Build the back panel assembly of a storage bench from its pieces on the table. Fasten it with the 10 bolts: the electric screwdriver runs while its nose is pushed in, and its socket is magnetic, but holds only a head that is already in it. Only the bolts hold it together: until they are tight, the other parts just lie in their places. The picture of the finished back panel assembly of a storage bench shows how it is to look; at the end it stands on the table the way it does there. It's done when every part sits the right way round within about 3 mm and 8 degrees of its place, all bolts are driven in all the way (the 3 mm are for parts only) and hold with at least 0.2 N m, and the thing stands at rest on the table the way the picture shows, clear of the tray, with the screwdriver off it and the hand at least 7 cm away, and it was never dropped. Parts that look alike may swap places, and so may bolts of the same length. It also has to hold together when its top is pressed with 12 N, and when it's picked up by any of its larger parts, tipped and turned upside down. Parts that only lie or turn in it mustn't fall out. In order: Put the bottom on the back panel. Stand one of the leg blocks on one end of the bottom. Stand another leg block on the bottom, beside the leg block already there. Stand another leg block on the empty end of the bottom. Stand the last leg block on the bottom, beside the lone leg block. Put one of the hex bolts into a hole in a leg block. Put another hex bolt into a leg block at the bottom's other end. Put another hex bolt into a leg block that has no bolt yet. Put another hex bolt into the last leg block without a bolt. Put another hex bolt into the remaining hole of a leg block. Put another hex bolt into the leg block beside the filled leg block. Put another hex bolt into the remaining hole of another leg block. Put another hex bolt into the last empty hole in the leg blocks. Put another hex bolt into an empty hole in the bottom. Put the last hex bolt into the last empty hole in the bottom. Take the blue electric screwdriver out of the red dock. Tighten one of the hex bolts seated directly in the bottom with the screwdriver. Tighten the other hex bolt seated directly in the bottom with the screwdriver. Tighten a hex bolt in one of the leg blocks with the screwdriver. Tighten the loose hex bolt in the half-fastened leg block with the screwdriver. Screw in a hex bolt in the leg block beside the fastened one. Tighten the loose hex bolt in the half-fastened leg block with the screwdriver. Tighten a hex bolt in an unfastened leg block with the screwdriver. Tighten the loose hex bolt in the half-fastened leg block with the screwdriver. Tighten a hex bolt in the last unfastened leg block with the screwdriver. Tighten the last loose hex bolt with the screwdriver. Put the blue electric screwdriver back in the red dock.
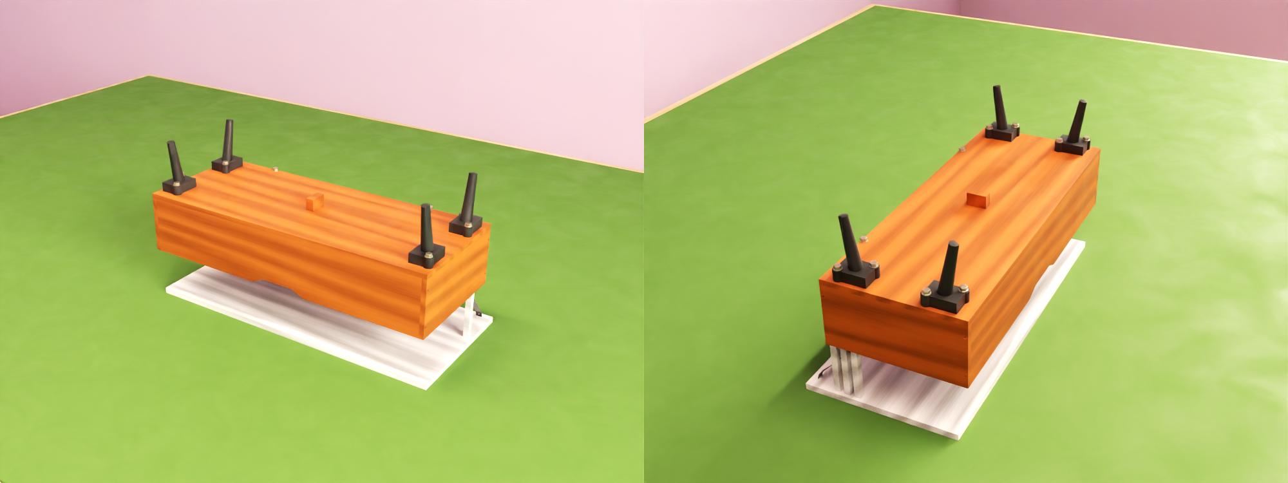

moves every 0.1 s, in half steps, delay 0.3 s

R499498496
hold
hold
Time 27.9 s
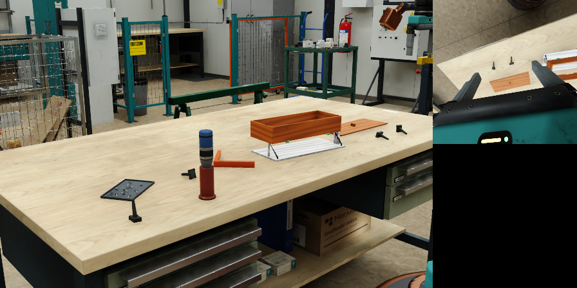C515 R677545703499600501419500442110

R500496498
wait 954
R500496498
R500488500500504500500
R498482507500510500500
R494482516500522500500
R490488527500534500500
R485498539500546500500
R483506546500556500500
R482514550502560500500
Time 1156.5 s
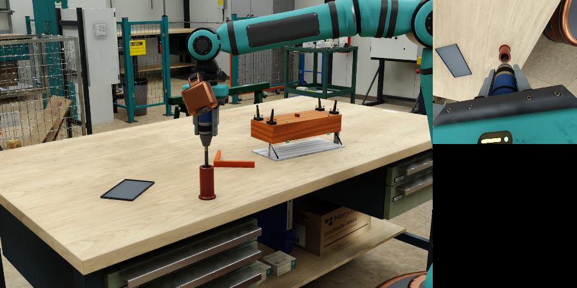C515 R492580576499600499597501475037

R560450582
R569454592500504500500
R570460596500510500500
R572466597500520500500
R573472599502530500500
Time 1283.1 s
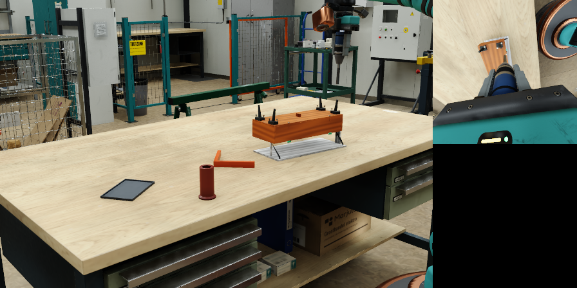C515 R604544702497600498558500419037

R499552502
R500564498
R499566496
R499554496
R501540496
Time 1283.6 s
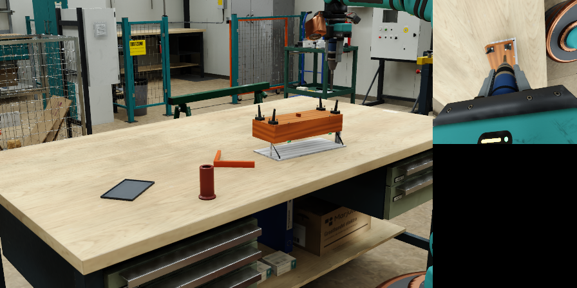C515 R602554706498600499558501419037

R501524498
R503514497
R503506497
hold
R501496496502500500500
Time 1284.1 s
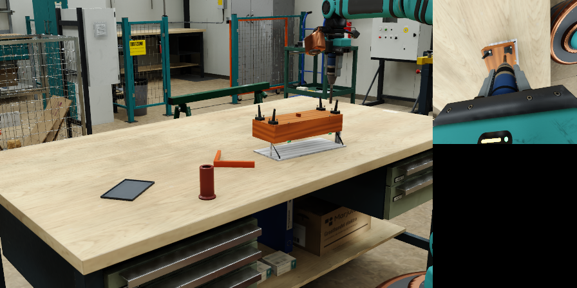C515 R602564705498600499558501419037

hold
hold
hold
hold
hold
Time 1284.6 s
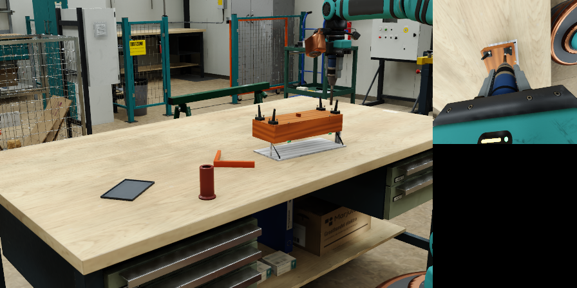C515 R602564705498600500558501419037

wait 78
R501500498
R504502499
R506504499
R505504497
R503504497
R501504498
R501502498
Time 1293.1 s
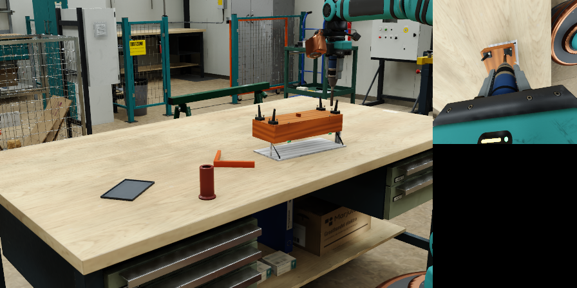C515 R603566705498600500558501419037

R501502498
R501502496
R500502498
R500502498
R500502498
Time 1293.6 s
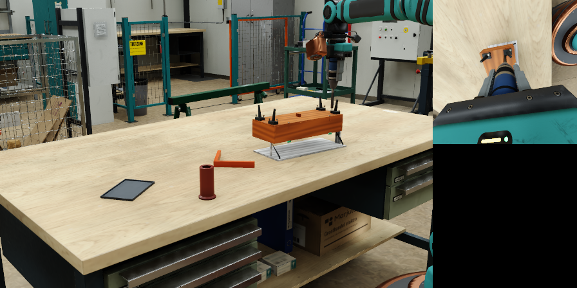C515 R603567705498600500558501419037

R501502498
R501502498
R500502498
R500502498
hold
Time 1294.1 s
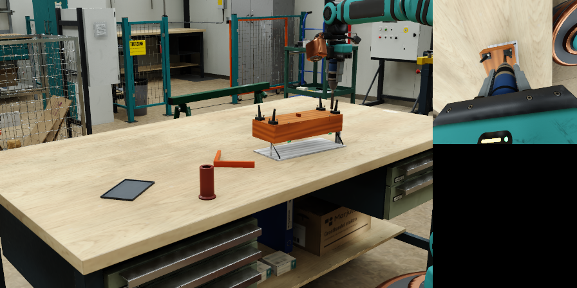C515 R603568705498600500558502419037

R501502498
R502502500
hold
hold
hold
hold
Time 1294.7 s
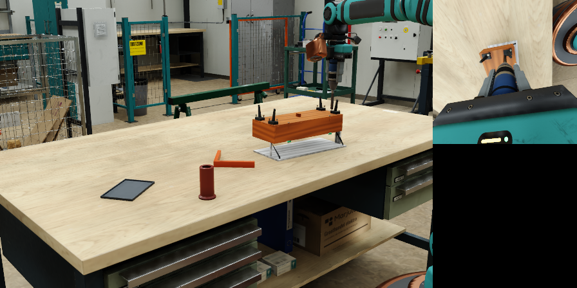C515 R603568705498600500558501419037

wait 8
R500502498
R500504498
R500506498
R501506498
R501506498
hold
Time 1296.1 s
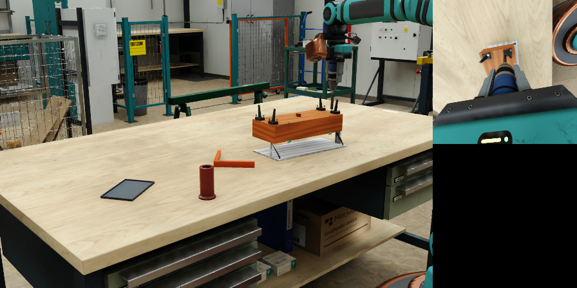C515 R603568705498600500558501419037

hold
hold
hold
R500506498
hold
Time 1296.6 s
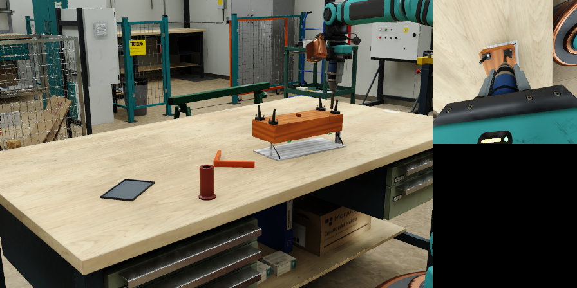C515 R603569705498600500558501419037

hold
hold
hold
hold
hold
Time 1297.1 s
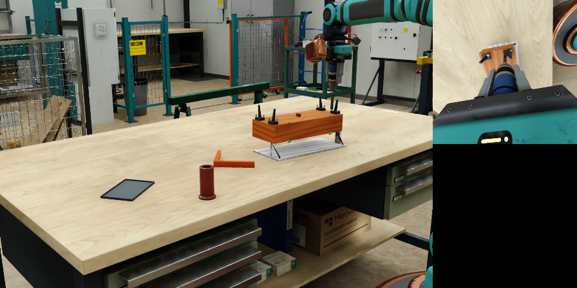C515 R603569705498600500558501419037

R502506500
hold
hold
hold
hold
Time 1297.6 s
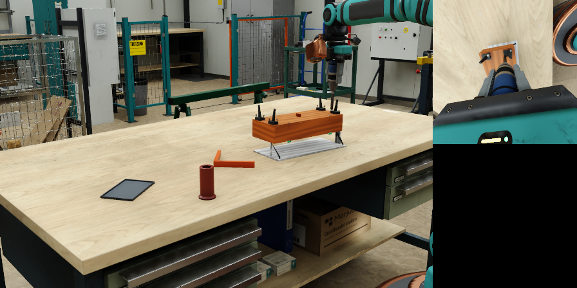C515 R603569705498600500558501419037

hold
R501504498
hold
R501506498
hold
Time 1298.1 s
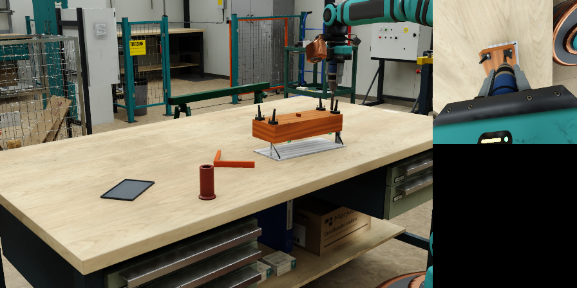C515 R603569705498600500558501419037

hold
hold
hold
hold
R500506498
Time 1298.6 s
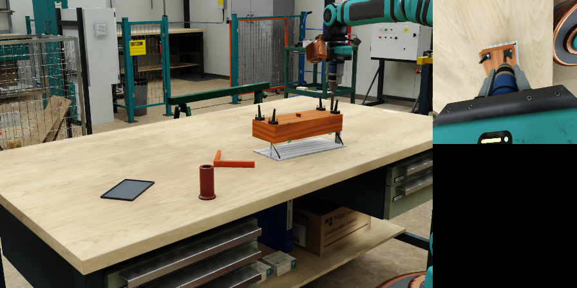C515 R603570705498600500558501419037

hold
hold
hold
hold
hold
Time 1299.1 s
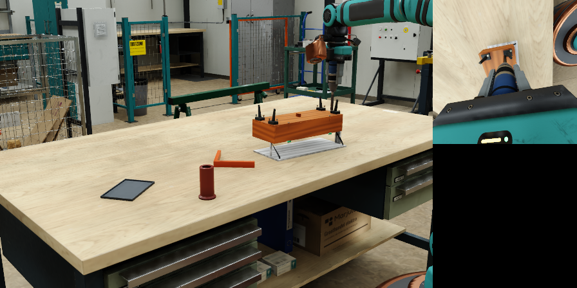C515 R603570705498600500558501419037

hold
R500506498
hold
hold
hold
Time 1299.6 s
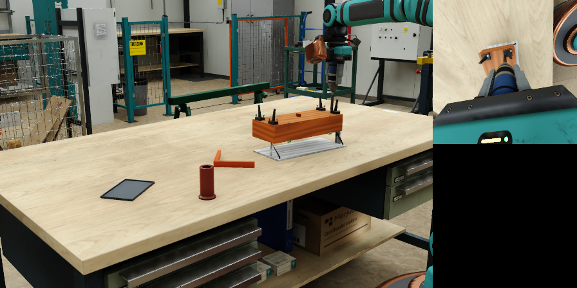C515 R603570705498600500558501419037

R501504498
hold
hold
hold
hold
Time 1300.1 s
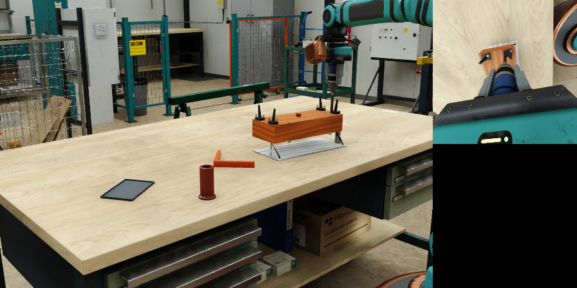C515 R603570705498600500558501419037

hold
hold
hold
hold
hold
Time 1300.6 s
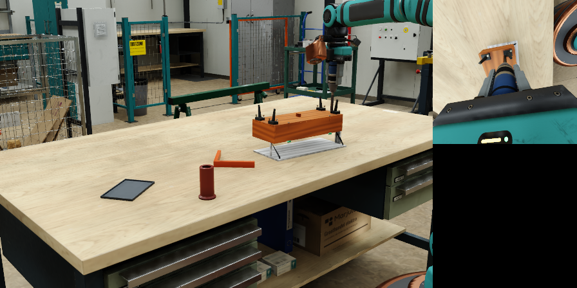C515 R603570705498600500558501419037

hold
hold
R500498500
R501496504496500499500
R500496515485500500500
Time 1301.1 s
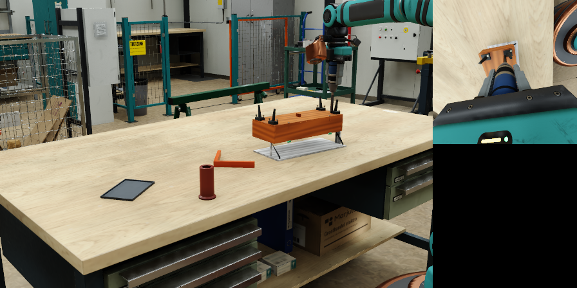C515 R603570705498600500558501419037

R500500525477500498500
R498502532470500497500
R496504532470500497500
R496504532470500497500
R498506532470500497500
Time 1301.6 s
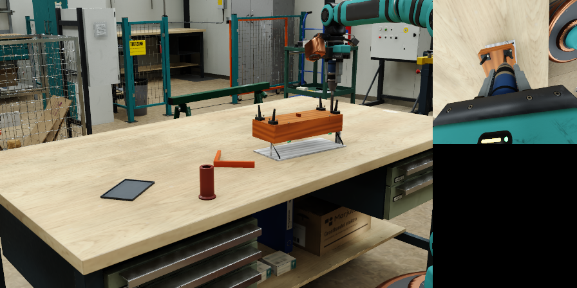C515 R603570709499599485558489419037

R499508529472500497500
R500504523477500498500
R498496517487500497500
R498484507
R498476500
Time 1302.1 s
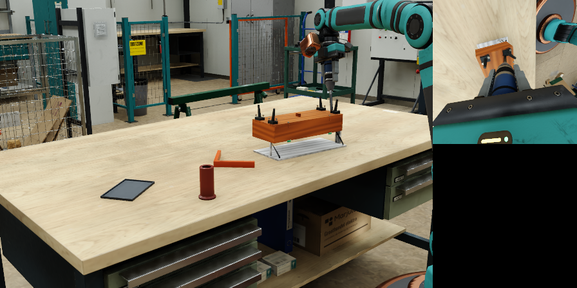C515 R602571716501592460558467425037

R500476498
hold
hold
R500496498498500500500
hold
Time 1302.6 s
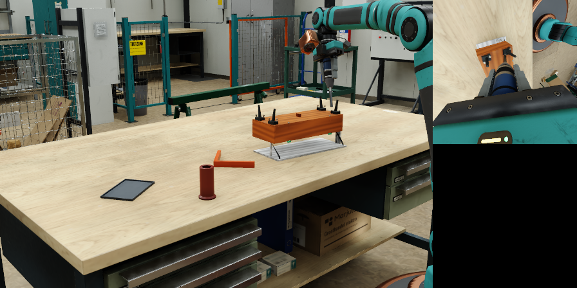C515 R602568717501591458558465426037

hold
hold
hold
hold
hold
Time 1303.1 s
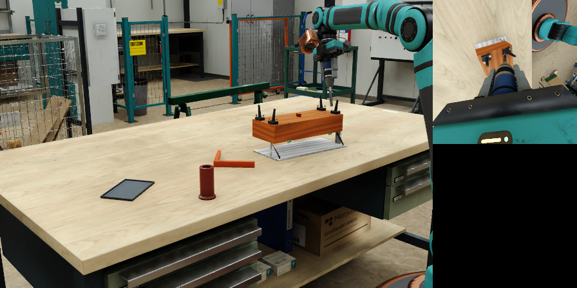C515 R602568717501591458558465426037

hold
hold
hold
hold
hold
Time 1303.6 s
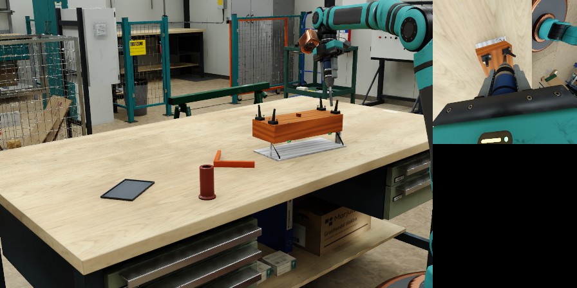C515 R602568717501591458558465426037

hold
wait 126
R500492498504500499500
R498490499508500500500
R497486497517500502500
R495484497525500502500
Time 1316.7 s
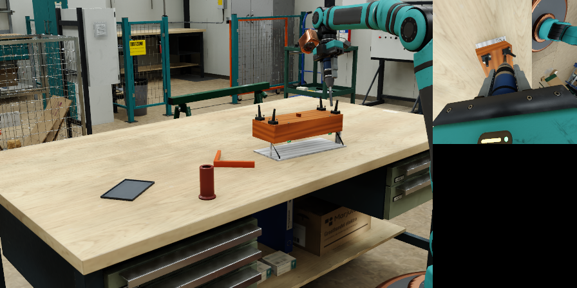C515 R602568717501591458558465426037

R495478497536500503500
R491476498544500503500
R492476500544500503500
R492478500540500504500
R494486501530498503500
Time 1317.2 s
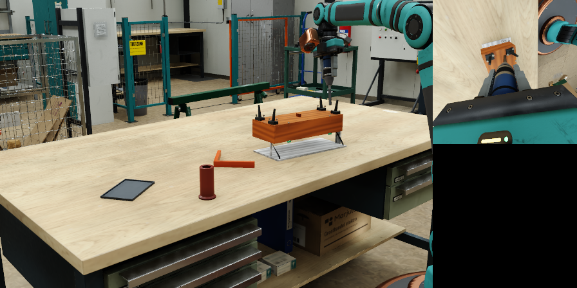C515 R601566717500597474558479421037

R496492501519498503500
R496500501511500501500
R498502499
R500502498
hold
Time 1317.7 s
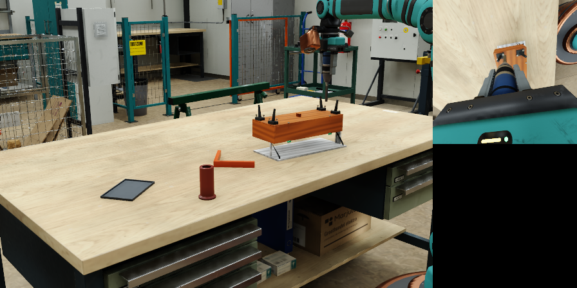C515 R600563718498600499558500419037

hold
hold
R499496496
hold
hold
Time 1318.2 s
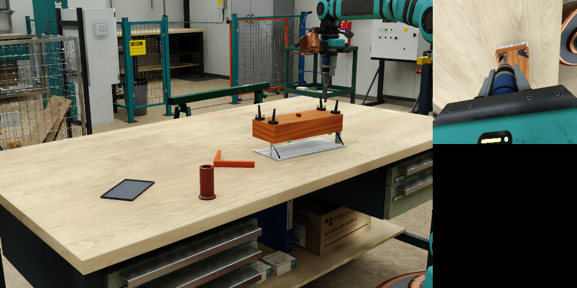C515 R600564718498600500558501419037

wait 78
R500496498
R500500498
R500504498
R501508498
R501508498
R501506498
R500504498
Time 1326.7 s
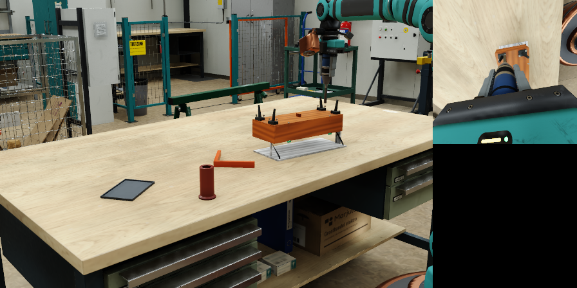C515 R600565718498600500558501419037

R500504498
R500504498
R500502498
R499502496
R501502496
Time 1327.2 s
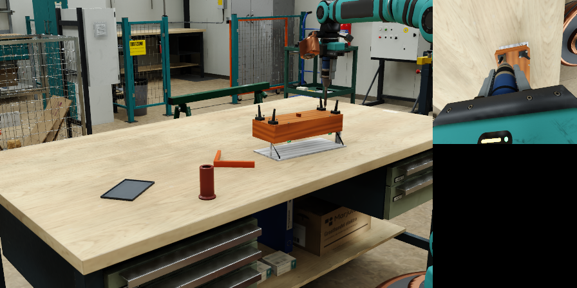C515 R600568718498600500558501419037

R501504496
hold
R500502498
hold
hold
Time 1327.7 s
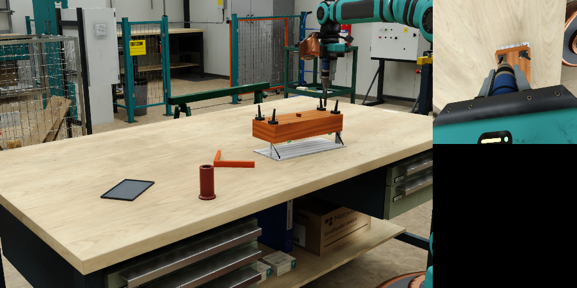C515 R600568718498600500558502419037

hold
R500502498
hold
hold
hold
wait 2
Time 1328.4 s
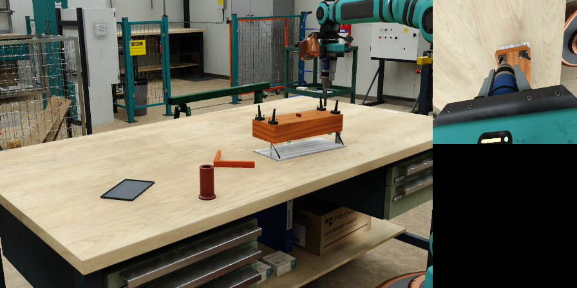C515 R600568718498600500558501419037

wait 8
R500504498
hold
R501506498
hold
hold
R500504498
